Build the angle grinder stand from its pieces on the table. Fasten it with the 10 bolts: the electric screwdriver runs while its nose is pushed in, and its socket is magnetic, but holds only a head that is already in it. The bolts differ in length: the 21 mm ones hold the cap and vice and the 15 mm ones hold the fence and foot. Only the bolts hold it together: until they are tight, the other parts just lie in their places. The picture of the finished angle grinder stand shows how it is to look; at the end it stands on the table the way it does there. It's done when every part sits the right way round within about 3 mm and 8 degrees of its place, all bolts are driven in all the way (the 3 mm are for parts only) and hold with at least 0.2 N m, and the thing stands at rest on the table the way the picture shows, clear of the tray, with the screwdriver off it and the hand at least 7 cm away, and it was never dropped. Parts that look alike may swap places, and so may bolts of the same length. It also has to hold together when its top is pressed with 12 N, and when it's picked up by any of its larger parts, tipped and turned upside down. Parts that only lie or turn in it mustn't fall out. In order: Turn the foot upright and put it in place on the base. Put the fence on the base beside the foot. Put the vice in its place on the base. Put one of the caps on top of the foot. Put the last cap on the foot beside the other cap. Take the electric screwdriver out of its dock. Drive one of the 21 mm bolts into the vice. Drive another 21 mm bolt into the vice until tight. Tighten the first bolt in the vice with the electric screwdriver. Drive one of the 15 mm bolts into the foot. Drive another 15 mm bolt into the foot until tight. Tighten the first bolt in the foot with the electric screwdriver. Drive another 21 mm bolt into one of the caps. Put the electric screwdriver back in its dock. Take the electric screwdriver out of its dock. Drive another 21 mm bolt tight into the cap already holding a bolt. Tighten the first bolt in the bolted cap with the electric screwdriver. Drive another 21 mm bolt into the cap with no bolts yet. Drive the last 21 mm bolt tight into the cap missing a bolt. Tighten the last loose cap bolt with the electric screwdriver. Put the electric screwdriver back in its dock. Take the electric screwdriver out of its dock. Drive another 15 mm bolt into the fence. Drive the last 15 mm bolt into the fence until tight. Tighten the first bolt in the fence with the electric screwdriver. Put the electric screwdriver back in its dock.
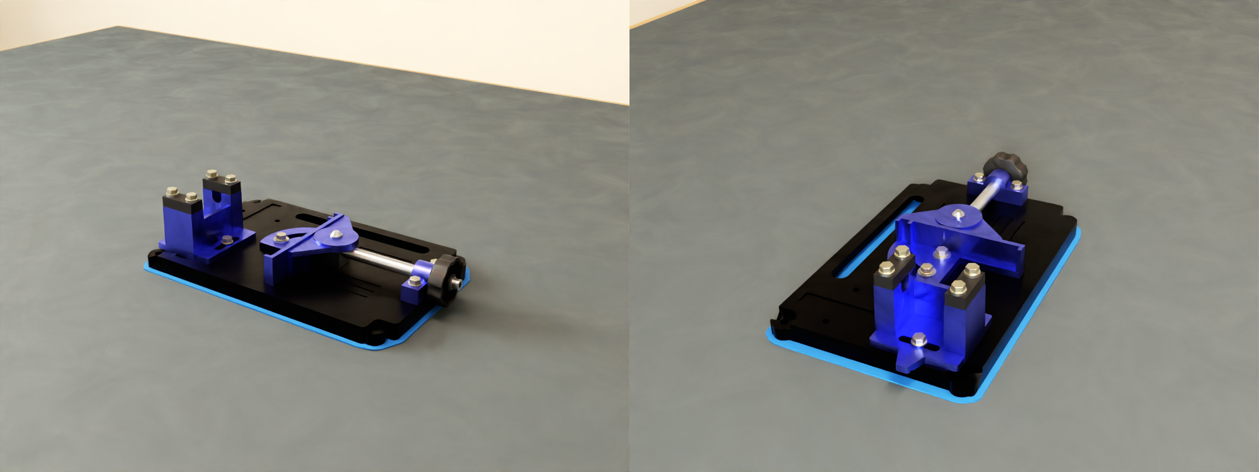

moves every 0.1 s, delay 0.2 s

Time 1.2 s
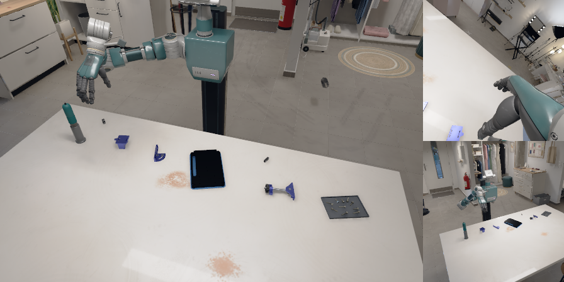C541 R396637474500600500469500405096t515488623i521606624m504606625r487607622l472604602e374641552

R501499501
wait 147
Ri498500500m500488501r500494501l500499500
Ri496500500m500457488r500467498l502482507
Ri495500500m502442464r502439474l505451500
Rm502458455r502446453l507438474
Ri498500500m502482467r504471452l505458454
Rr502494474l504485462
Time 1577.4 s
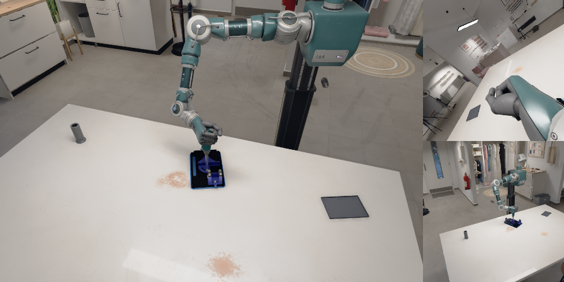C541 R514668448597517481480504402000t534566601i521542563m506537568r491530567l480528566e491597527

R502502501
Rm500506488r498513484
hold
hold
hold
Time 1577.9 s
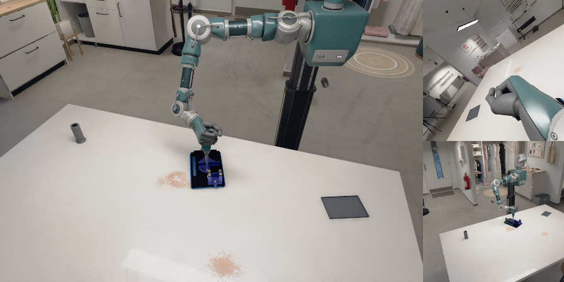C541 R514668448597517481480504402000t534566601i521542563m506537568r491530567l480528566e491597526

hold
hold
Rl499511481
Rt500500499
hold
Rt501500500i500501500l498511481
Rt500500501
hold
Rm499505488r497513484
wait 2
Ri500499500
Rr498513484
hold
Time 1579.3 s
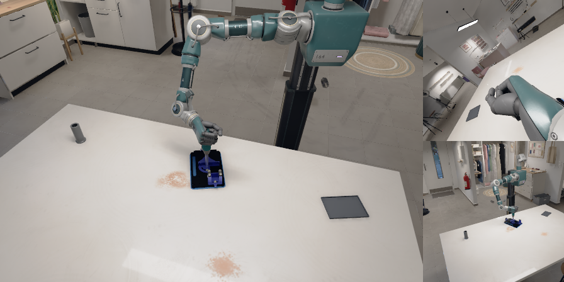C541 R514668448597517481480504402000t535565602i521543564m505537568r491530567l480528566e491597526

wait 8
Rr499513484
hold
hold
hold
Rm499506489l498511482
Rr498513484
hold
hold
hold
hold
hold
hold
R502500500500500500500
R502498500500500501500
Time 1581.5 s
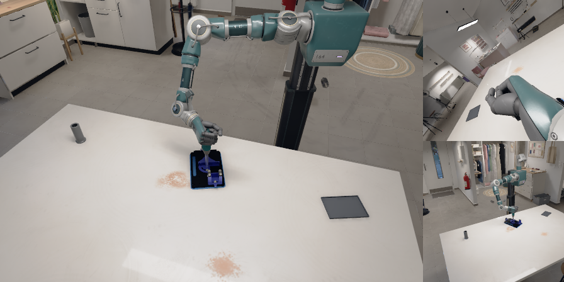C541 R514668448597517481480504402000t535565602i521542564m505537568r491530567l480528567e491597526

R501496500
R501496501m499505488
R501493501
R502490501l498510481
R502486501
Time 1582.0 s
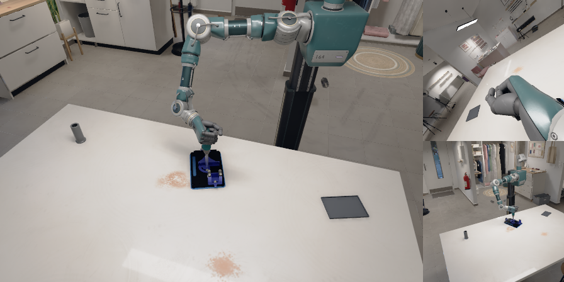C541 R514667448597517481480505402000t535565602i521542564m505537568r491530567l480528567e491597528

R502485501
R501480500
R501475500m500505488
R501469500
R502466500
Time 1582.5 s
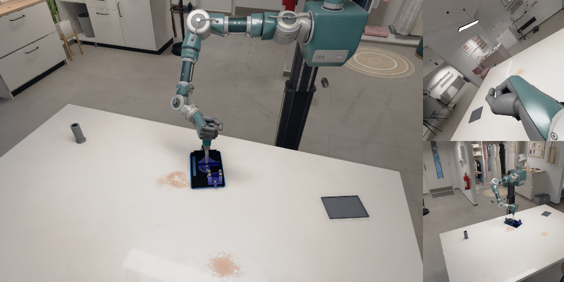C541 R514660447597517481480504402000t535565602i521542564m505537568r491530567l480528567e491594532

R501464501
R501466502l499511481
R500470503
R501475502
R501481501e502497509
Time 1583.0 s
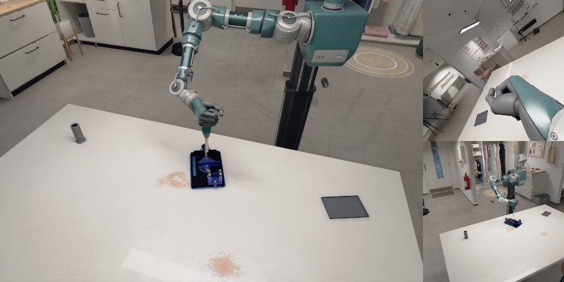C541 R514644448597517481480504402000t535565602i521542564m505537568r491530567l480528567e493587541

R501487501
hold
R501498501
hold
Rl498510480
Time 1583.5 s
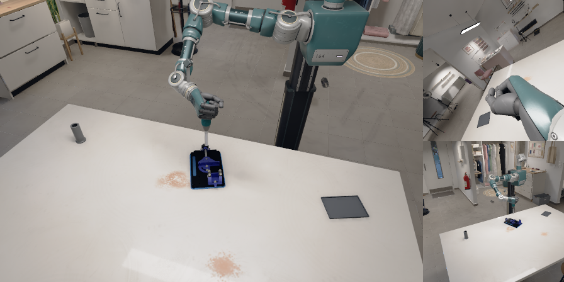C541 R514637448597517481480504402000t535565602i521542564m505537568r491530567l480528567e494585546

hold
hold
hold
hold
hold
hold
hold
R501499501501500501500
hold
hold
Rr498513483
hold
hold
hold
hold
Rl499511480
Rm500505487
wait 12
Rl498510481
hold
hold
hold
hold
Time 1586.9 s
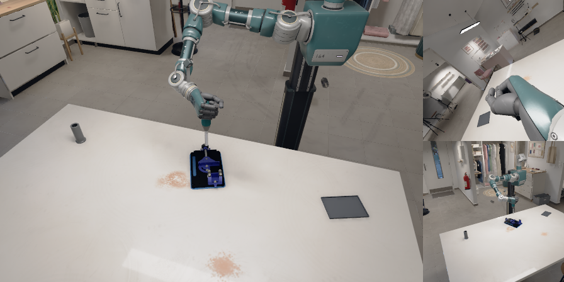C541 R514637448597517481480505402000t535565602i521542564m505537568r491530567l480528567e494585546

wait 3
B500499500
B499497500
B498493500
Rl499511480 B497489500
B496485500
B495482500
B494479500
